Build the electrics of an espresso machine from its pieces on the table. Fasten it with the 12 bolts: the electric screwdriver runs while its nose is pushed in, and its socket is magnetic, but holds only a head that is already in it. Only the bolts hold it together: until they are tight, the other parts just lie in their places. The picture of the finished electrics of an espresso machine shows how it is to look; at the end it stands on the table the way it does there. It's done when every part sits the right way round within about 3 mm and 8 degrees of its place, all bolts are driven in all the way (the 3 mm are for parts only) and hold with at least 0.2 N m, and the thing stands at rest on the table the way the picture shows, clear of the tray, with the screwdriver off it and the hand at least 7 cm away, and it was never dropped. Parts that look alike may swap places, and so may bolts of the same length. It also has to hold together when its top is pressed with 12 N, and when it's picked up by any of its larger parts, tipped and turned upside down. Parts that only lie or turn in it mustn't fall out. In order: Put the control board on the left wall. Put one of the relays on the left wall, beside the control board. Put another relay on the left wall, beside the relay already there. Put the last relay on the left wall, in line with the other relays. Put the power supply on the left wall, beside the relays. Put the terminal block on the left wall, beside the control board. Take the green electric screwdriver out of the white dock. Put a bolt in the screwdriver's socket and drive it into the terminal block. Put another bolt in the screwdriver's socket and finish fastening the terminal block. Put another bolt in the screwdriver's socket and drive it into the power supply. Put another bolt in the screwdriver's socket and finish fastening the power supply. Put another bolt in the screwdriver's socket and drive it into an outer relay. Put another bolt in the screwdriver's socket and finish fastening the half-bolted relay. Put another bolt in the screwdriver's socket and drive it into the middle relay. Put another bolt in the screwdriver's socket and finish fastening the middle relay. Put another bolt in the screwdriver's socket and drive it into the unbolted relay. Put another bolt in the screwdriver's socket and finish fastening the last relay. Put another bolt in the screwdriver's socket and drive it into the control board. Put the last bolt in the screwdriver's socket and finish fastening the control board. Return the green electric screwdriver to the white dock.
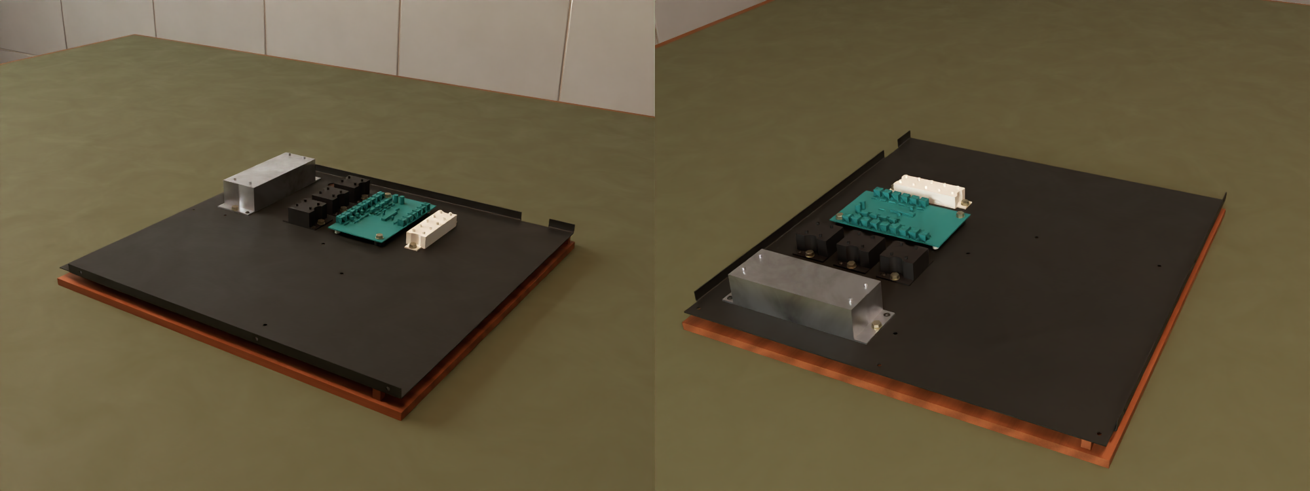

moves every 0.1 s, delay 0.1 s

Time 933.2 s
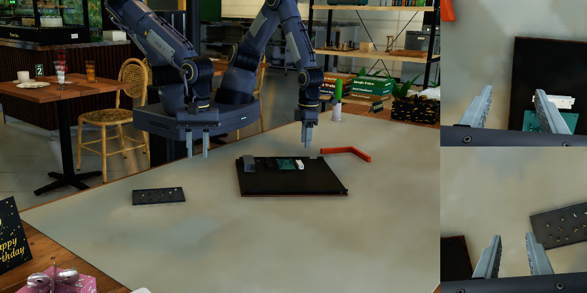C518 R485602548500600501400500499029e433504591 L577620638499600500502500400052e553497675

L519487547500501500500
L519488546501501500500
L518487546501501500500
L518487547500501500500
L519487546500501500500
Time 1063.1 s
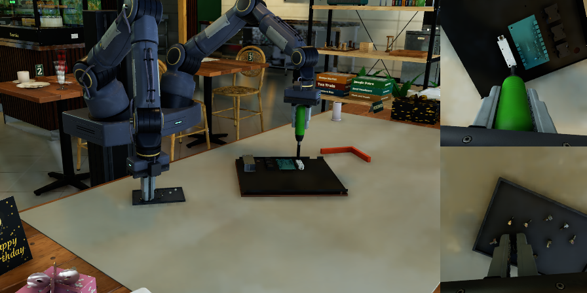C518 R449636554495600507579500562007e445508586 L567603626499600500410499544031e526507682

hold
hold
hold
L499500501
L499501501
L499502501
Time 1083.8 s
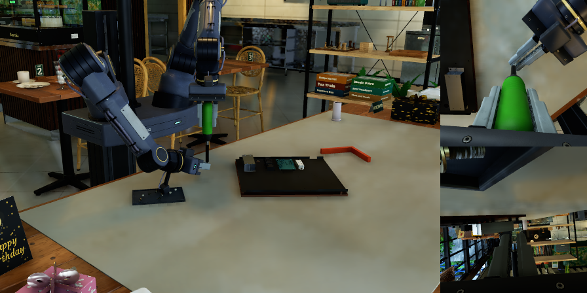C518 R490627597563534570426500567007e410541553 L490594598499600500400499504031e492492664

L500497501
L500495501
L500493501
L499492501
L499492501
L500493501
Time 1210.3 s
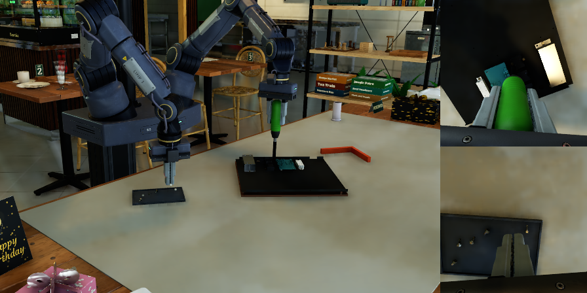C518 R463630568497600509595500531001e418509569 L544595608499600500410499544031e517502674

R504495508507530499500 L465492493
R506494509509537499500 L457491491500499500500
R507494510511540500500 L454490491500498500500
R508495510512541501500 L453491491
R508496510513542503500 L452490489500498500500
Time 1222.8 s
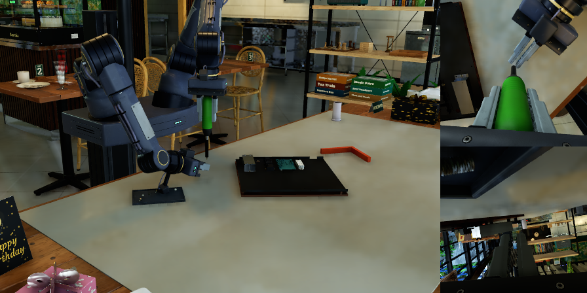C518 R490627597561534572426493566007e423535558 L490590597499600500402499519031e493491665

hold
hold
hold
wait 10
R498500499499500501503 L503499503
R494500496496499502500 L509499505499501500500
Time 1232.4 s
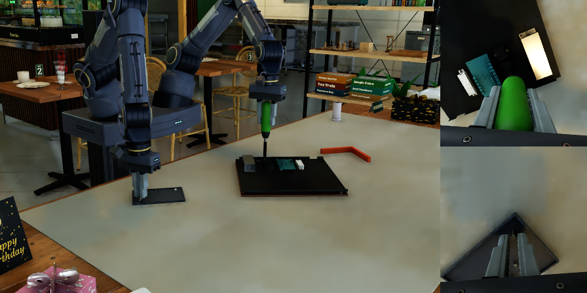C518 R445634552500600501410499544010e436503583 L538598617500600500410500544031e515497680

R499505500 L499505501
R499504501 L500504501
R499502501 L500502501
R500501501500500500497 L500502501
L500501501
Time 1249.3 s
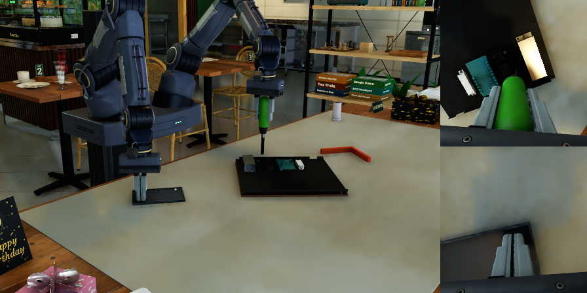C518 R445635551500600492400500496001e435503582 L534593615499600500410500543031e512495680

R512477513508506493500 L462483484500496500500
R518477520514509490500e475488499 L459485483500496500500
R524478526518512487500 L457488482500496501500
R528481529521513486500 L456491481500496501500
R528485530523513487500 L458495482500496500500
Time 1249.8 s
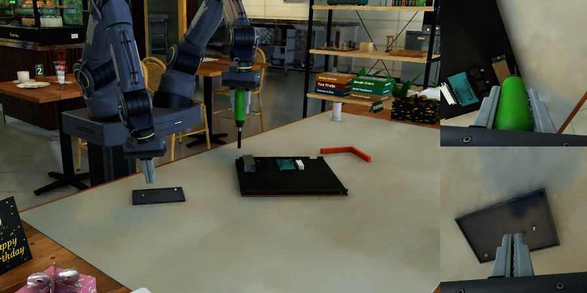C518 R453624559515598510402514512001e423496583 L513585606499600500407499537031e503491676

R529490530524513487500 L461500483500496500500
R529494531525513488500 L464504485499497500500
R529498531526513489500 L472508488499498500500
R529502532527512490500 L482511493500498500500
R528506530527510491500 L492511497
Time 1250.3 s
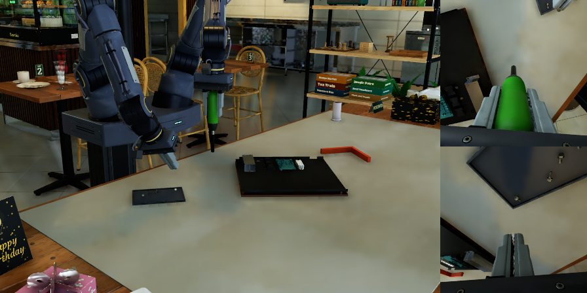C518 R469619575542580544413522544001e416503573 L493587597499600500405499531031e495491667

R528510530528509492500 L498508500
R527513529527508494500 L500504502
R525514528524507495500
R522512525518505496500
R517507521512503497500 L500498501
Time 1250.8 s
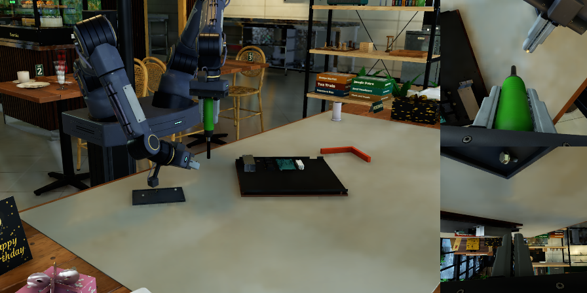C518 R484625590559545567423505564001e419526559 L491591596499600500404499530031e495493665

R512503516507501498500
R508500511
R504499506
hold
hold
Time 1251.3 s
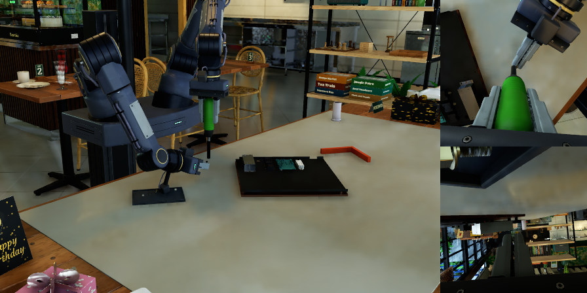C518 R490627597562534570425500566001e421535557 L492591596499600500404499530031e495493665

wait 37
L498500503
L497502504
L497502504
L497502503
L498501502
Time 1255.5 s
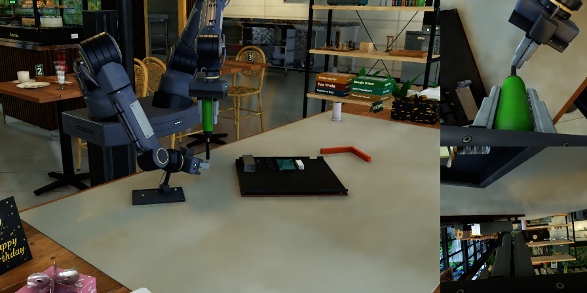C518 R490627597562535570425500566001e421535557 L491592597499600500404499530031e494493665

L499501502
hold
L500501502
L500501501
L500501501
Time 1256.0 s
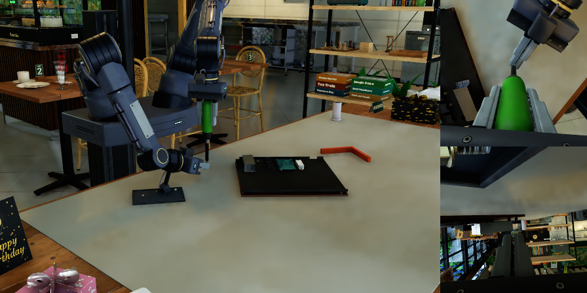C518 R490627597562535570425500566001e421535557 L490593597499600500404499530031e494493664

L500500501499497500500
L500500502499494500500
L500499502500492500500
R500498501 L500499501500492500500
L500500501500492500500
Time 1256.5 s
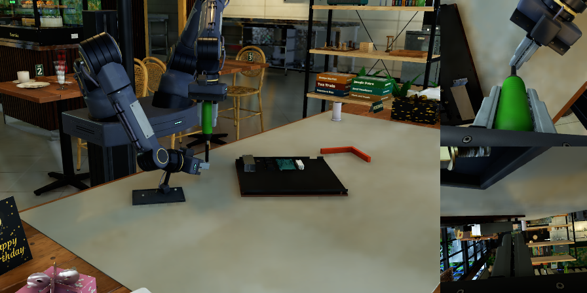C518 R490627597562535570425500566001e422535557 L490594598499600500403499522031e494493664

L500500501500492500500
L500500502500492500500
L499499502500492500500
L499499501500495500500
L500499501
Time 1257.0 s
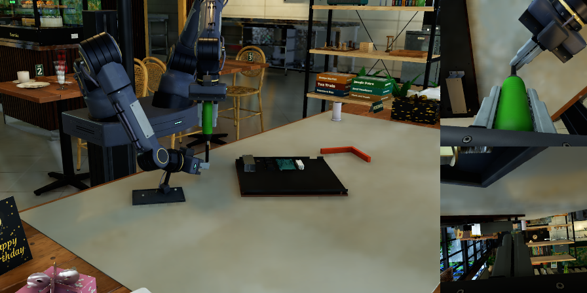C518 R490627597562535570425499566001e422535557 L490594597499600500400499507031e492492664

hold
hold
hold
hold
hold
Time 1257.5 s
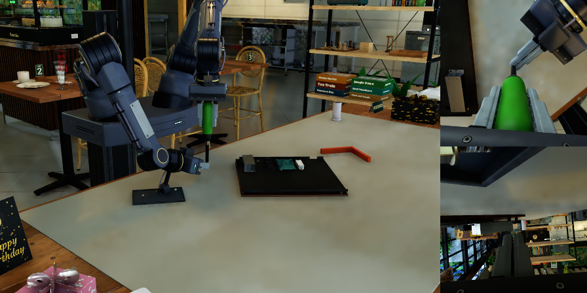C518 R490627597562535570425500566001e422535557 L490594597499600500400499506031e492492664

hold
hold
L500497502
L500495501500503500500
L501493500500507500500
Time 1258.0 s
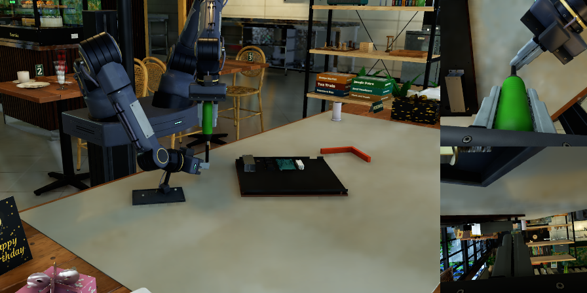C518 R490626597562534571425500566001e422534558 L490594597499600500400499506031e493492664

L502491499500511500500
L502491499500513500500
L501494499500513500500
L502496499499510500500
hold
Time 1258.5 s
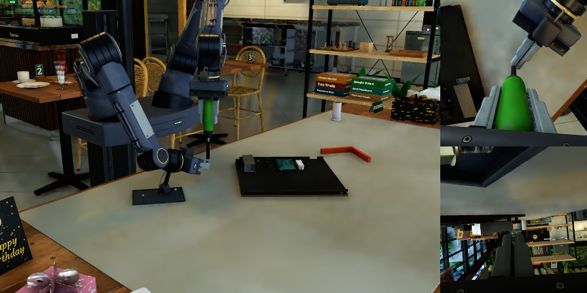C518 R490627597562535570425500566001e421535557 L491591596499600500403499525031e494493665

L500498501500501500500
hold
hold
hold
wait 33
L499500503
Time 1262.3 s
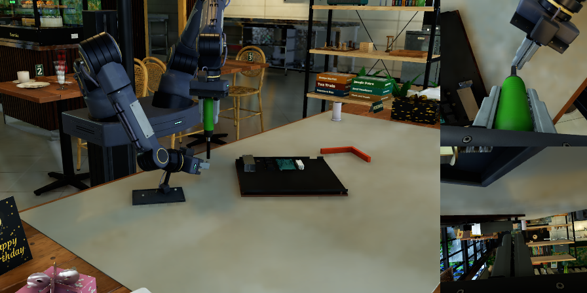C518 R490627597562535570425500566001e422535557 L491591596499600500404499529031e495493665

L498501504
L498502504
L498502503
L498502503
L499501502
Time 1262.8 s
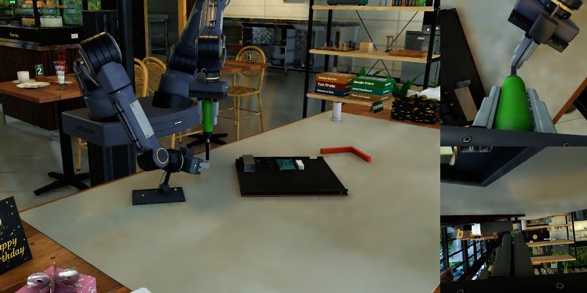C518 R490627597562535570425500566001e422535557 L491592597499600500404499529031e495493665

L499501502
hold
L500500501
L500500501500501500500
L500500501500504500500
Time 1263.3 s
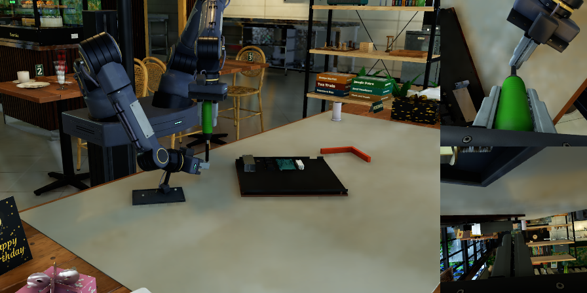C518 R490627597562535570425500566001e422535557 L490594597499600500404499529031e495493664

L500500501500508500500
L500499502500510500500
L500499502500510500500
L500499502500511499500
L500499501500511500500
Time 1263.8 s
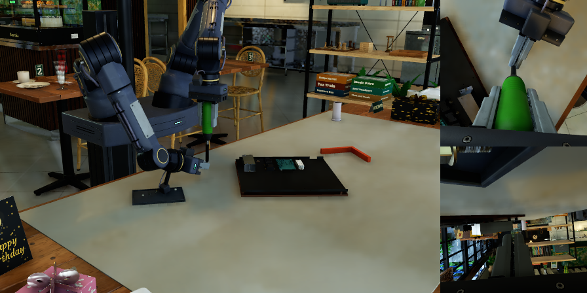C518 R490627597562535570425500566001e422535557 L490594597499600500410499544031e496494664

L500499501500510500500
L500499501500510500500
L499499501500510500500
L500499501500510500500
L500499501499510500500
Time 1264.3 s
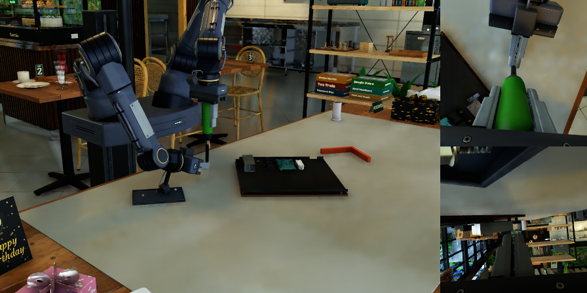C518 R490627597562535570425500566001e422535557 L490594597499600500421499561031e498495664

L500499501499510500500
L500499501500510500500
L500499501500510500500
L500499501500510500500
L499499501500510499500
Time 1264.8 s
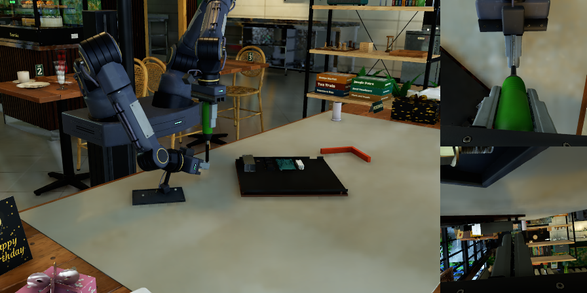C518 R490627597562535570425500566001e422535557 L490594597498600500434499575031e500495665

L500499501499510500500
L500499502499511500500
L500499502500510500500
L500499501500510500500
L500499501500510500500
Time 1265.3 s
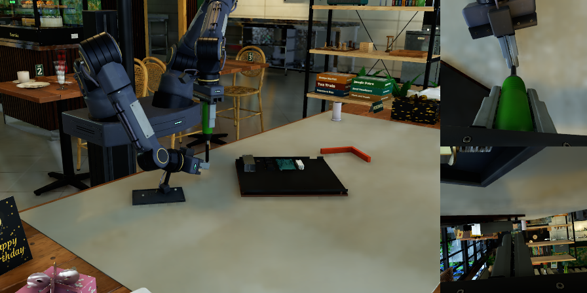C518 R490627597562535570425500566001e422535557 L490594598499600500449499586031e501496665

L500499501500510500500
L500499501500510500500
L500499501500510500500
L500499501499511500500
L500498502499511500500
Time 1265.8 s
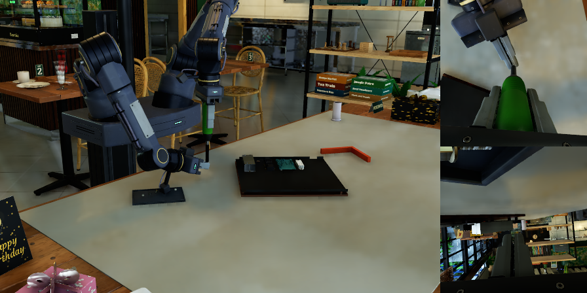C518 R490626597562534570425500566001e422535557 L491594597499600501467499594031e503497665

L500498501500510499500
L500498501500510499500
L500498501500510500500
L500498501500510500500
L500498501500505499500
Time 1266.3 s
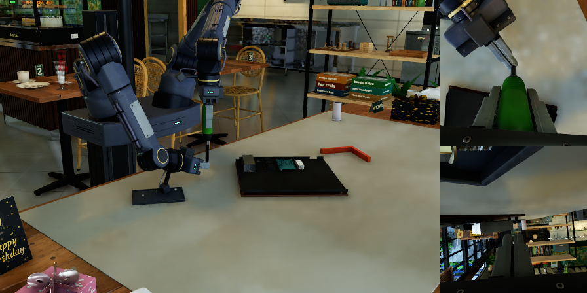C518 R490626597562534570425500566001e421535557 L491594598499600501486499599031e504498665

L500499501500499500500
L500499502500496500500
L500500502
L500499502500499499500
L500499501
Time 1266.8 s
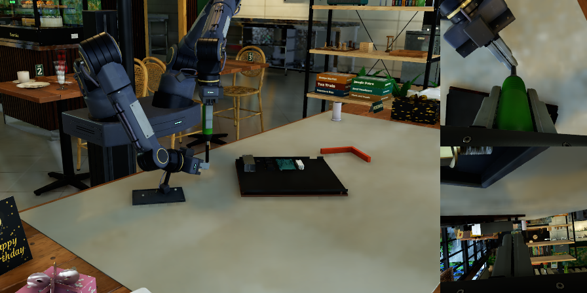C518 R490627597562535570425499566001e422535557 L490594598499600500485499599031e504498665

hold
hold
hold
R499499501500500500514
R499499501500500500508
hold
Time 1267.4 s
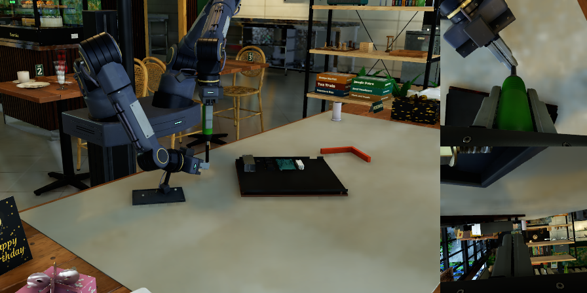C518 R490627597562535570425499566001e422535557 L490594597499600501485499599031e504498665

hold
hold
hold
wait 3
L499497502
L500496502
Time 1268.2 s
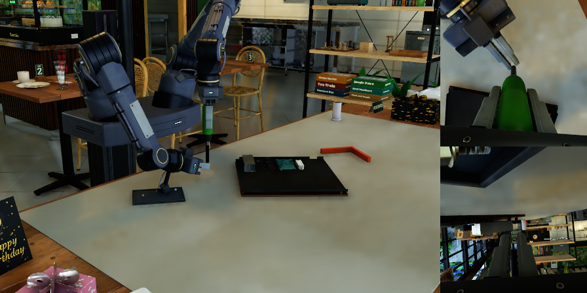C518 R490627597562535570425499566007e421535557 L491594597499600501485499599031e504498665

L500494501
L500493501
L499492501
L499492501
L500493501
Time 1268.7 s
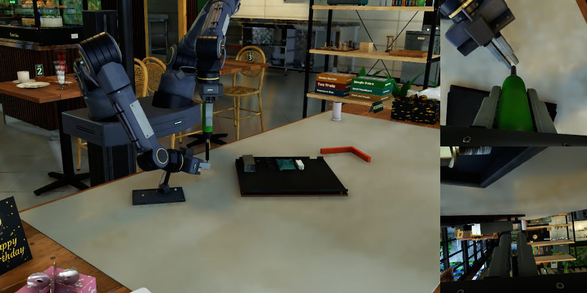C518 R490627597562535570425499566007e421535557 L490592598499600501485499599031e504497666

L500495502
hold
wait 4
L500498501
hold
hold
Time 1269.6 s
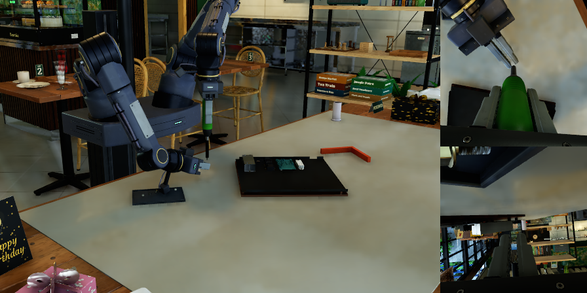C518 R490627597562535570425499566007e421535557 L490590598499600501485499599031e504497666

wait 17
R499500501499500501503 L502499502500498500500
R496500498496500502500 L507499504500496500500
R492500494492500504500 L516499507499492500500
R486501488487499508500 L526499511499487500500
R480502485483497511500 L534500514500483500500
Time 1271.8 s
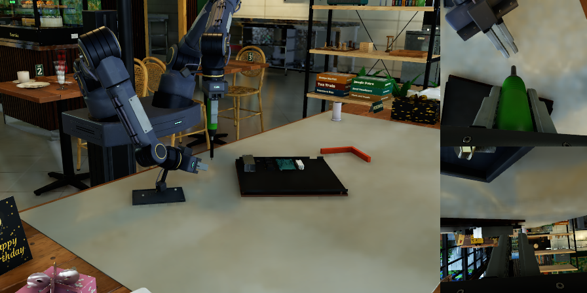C518 R488627595560543567425501566010e421531558 L495591599499600500476500597031e505496668

R476501481480497513500 L541500517500479500500
R475501480479497513500 L543501518500478500500
R474500479479496514500 L544500518500478500500
R474500478478496515500 L546500517500477499500
R474500478479496515500 L545500517500477499500
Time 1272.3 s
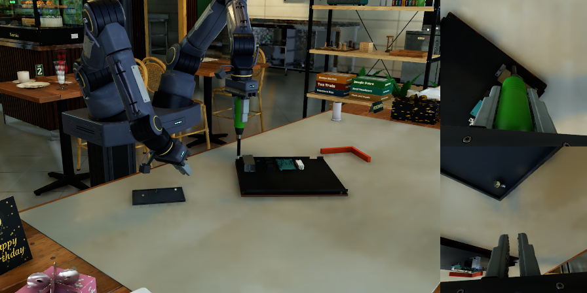C518 R474628584541578547420506560010e423511569 L518592607499600500440499580031e511496676

R472500477479495515500 L545501518500477500500
R471499476479495516500 L544502518500478500500
R473499477480495516500 L538503515499481499500
R474501478481495516500 L530505512499485499500
R478503481484496514500 L520507509500490500500
